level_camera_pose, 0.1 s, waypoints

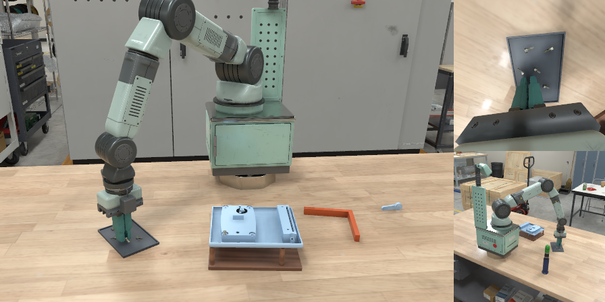R -248 550 877, -1 100 0, 71 0 70, 7. Camera 573, 0 35 94, 100 -1 0
R438637469499600500571500570007

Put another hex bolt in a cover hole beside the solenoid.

R442629470493600507568500573004
